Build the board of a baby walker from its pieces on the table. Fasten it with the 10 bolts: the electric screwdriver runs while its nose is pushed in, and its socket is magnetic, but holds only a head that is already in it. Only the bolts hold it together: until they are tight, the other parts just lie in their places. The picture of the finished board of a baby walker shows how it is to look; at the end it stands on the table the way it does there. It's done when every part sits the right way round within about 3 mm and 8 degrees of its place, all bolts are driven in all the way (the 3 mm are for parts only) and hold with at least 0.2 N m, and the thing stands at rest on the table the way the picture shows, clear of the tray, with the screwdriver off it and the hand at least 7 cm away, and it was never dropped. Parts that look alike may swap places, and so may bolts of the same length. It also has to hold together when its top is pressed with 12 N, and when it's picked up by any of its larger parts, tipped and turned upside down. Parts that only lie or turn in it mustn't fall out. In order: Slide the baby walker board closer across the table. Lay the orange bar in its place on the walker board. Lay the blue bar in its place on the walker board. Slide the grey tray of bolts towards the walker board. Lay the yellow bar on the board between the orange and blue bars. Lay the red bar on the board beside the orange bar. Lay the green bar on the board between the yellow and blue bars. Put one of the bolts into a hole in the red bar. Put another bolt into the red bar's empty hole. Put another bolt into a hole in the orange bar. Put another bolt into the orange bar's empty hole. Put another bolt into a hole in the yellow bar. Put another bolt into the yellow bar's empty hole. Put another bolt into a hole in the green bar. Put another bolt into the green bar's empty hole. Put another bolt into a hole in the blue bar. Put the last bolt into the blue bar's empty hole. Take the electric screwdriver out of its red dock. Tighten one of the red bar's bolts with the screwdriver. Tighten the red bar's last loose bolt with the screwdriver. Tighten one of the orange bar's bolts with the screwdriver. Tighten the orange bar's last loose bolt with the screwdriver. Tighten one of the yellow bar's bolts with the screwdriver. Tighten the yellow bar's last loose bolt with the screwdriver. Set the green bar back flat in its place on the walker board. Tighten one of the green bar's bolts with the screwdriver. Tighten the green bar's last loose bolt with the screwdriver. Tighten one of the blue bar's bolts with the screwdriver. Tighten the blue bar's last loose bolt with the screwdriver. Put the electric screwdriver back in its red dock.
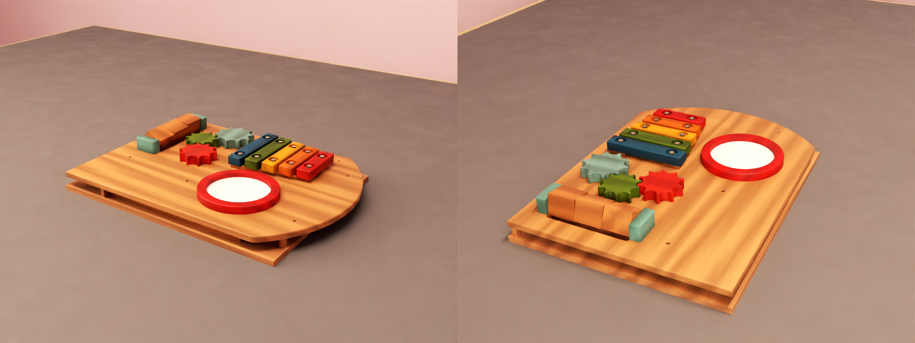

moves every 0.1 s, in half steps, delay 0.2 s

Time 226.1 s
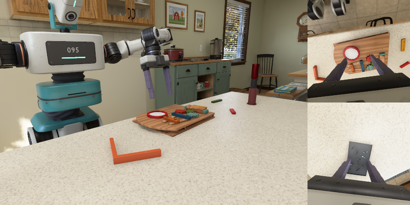C514 R382563304499600499501499400086e346496370 L507546458517597480577499564094e515477544

hold
hold
hold
hold
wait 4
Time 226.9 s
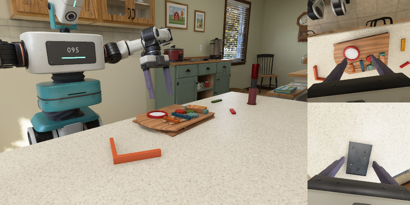C514 R382563304499600499501499400112e346496370 L507546458517597480577499564094e515477544

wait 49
R499504502500500500503
R497510500
R497518500500500500495
R500522500
R500520500
R501514498
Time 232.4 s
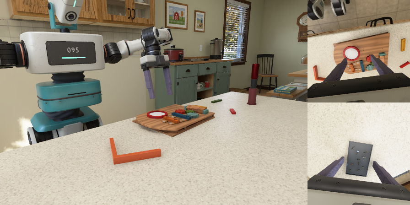C514 R382566304499600499501499400115e345498370 L507546458517597480577499564094e515477544

R500510500
R500508500
R500506500
hold
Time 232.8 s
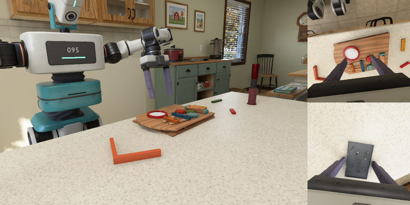C514 R382569304499600499501499400107e345499370 L507546458517597480577499564094e515477544

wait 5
R500504500500500500495
hold
hold
hold
R500504500500500500495
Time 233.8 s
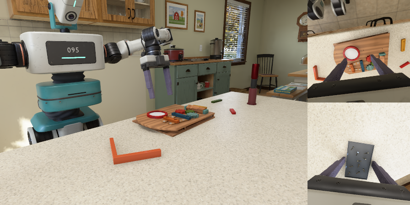C514 R382569304499600499501499400102e346499370 L507546458517597480577499564094e515477544

hold
R498504499500500500495
hold
R500504497500500500495
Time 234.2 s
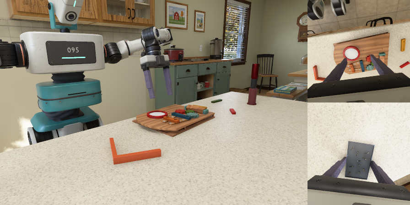C514 R382569304499600499501499400096e346499370 L507546458517597480577499564094e515477544

hold
hold
hold
hold
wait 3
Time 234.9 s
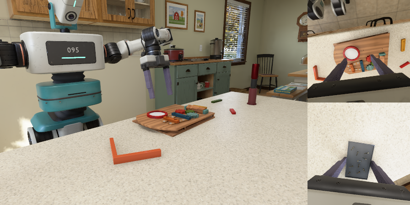C514 R382569304499600499501499400096e346499370 L507546458517597480577499564094e515477544

hold
hold
hold
hold
hold
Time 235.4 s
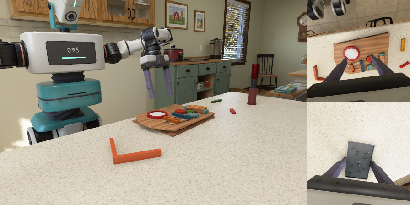C514 R382569304499600499501499400096e346499370 L507546458517597480577499564094e515477544

hold
hold
hold
hold
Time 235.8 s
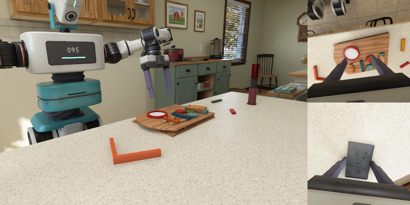C514 R382569304499600499501499400096e346499370 L507546458517597480577499564094e515477544

hold
hold
hold
hold
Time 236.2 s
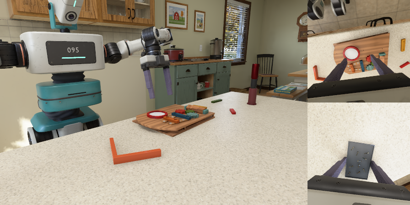C514 R382569304499600499501499400096e346499370 L507546458517597480577499564094e515477544

hold
hold
hold
hold
hold
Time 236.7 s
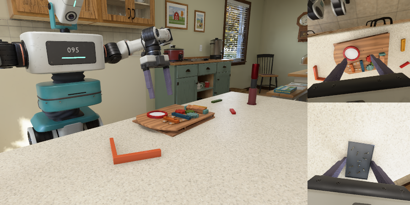C514 R382569304499600499501499400096e346499370 L507546458517597480577499564094e515477544

hold
hold
hold
hold
hold
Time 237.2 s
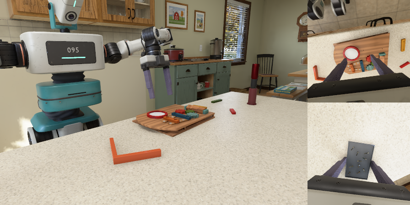C514 R382569304499600499501499400096e346499370 L507546458517597480577499564094e515477544

hold
hold
R498504499
hold
hold
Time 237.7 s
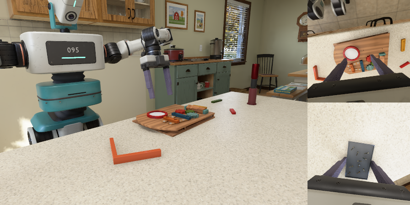C514 R382569304499600499501499400096e346499370 L507546458517597480577499564094e515477544

hold
hold
hold
hold
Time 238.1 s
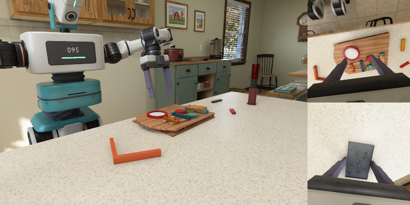C514 R382569304499600499501499400096e346499370 L507546458517597480577499564094e515477544

hold
hold
hold
hold
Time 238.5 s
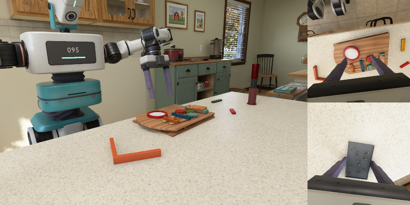C514 R382569304499600499501499400096e346499370 L507546458517597480577499564094e515477544

hold
hold
hold
hold
hold
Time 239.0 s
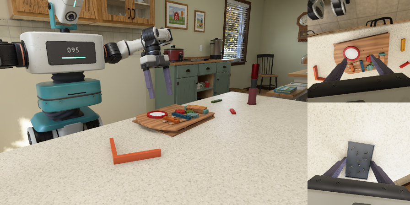C514 R382569304499600499501499400096e346499370 L507546458517597480577499564094e515477544

hold
hold
hold
hold
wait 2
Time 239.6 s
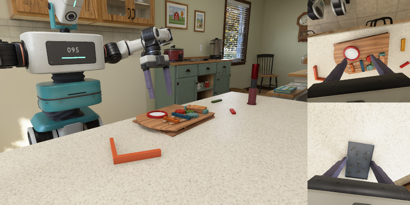C514 R382569304499600499501499400096e346499370 L507546458517597480577499564094e515477544

hold
hold
hold
hold
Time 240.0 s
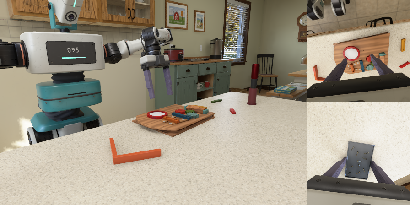C514 R382569304499600499501499400096e346499370 L507546458517597480577499564094e515477544

hold
hold
hold
hold
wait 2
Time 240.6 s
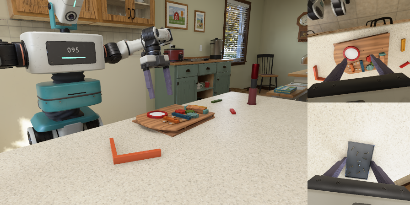C514 R382569304499600499501499400096e345499370 L507546458517597480577499564094e515477544

R497502497
R497498497
R497492497
R497484500
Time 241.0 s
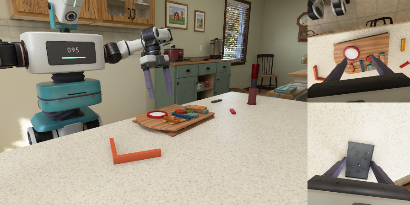C514 R382569304499600499501499400096e346499370 L507546458517597481577499564094e515477544

R500476506
R510476516
R517480529
R525486541
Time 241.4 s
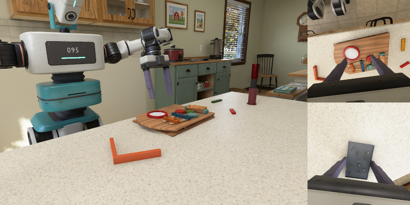C514 R383567306499600499501499400096e343498370 L507546458517597481577499564094e515477544

R532488552
R535490557
R535492557
R535492557501500498500
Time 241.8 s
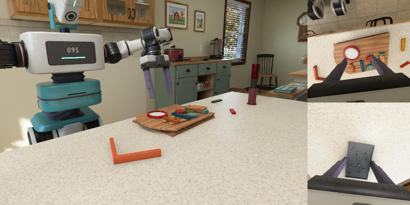C514 R389566316499600499501499400096e337497371 L507546458517597481577499564094e515477544

R536494559
R536494559e494492500
R536496559 Le498498499
R539496558e503496500
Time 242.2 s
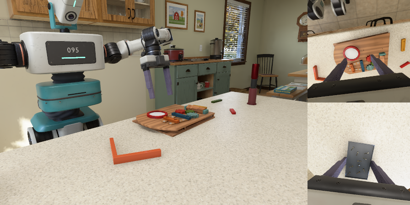C514 R398566330500600499501499400096e335497371 L507545458517597481577499564094e515476544

R536498559
R538490557
R535494560
R536490559
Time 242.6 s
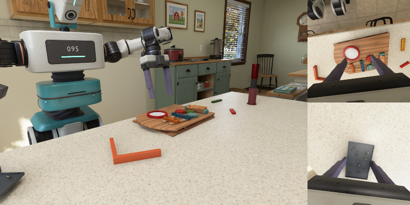C514 R406566343500600499501499400096e336497371 L507546458517597481577499564094e515476544

R536490559
R538492560e522492496
R541494560 Le498508499
R542496558e532496496
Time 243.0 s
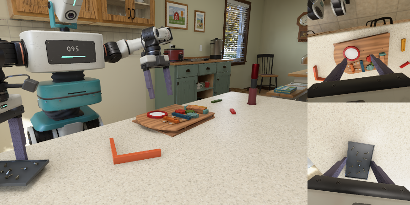C514 R413566354499600499501499400096e340496370 L507546458517597481577499564094e515475544

R539496558 Le499506502
R541490557e534490498
R534496559 Le498504499
R535494557e534494501 L500500500
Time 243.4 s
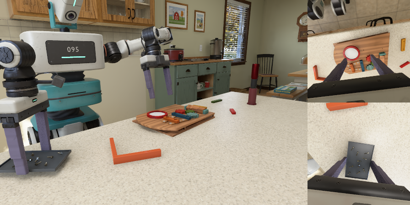C514 R422566367499600499501499400096e347496370 L507546458517597481577499564094e515476544

R534496559
R533492553
R530494548
R527494539
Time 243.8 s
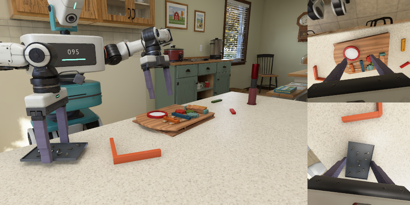C514 R431566381499600499501499400096e355496370 L507546458517597480577499564094e515478544

R523494531
R514496523
R508498515
R503502508
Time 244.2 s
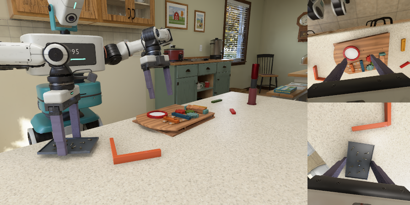C514 R435566386499600499501499400096e361496370 L507546458517597481577499564094e515478544

R500504503
R500506500
R498504499
R497502500
